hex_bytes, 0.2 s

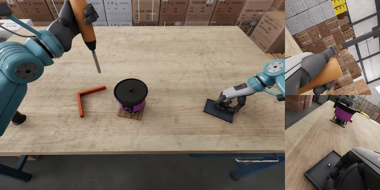R 352 501 331, -5 96 -27, -96 3 28, 2, tips 18 34 106, 18 59 108, 6 43 74. L -99 124 383, 93 -31 19, 15 -16 -98, 0, tips 65 -96 78, 21 -33 84, 5 -31 73. Base. Head 0 50. Camera 501, 0 77 64, 100 0 0

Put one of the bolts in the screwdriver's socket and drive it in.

800800800800800800FB6800800800800800800800800800800800800800800800FFF800800800800800800800800800800800800800800
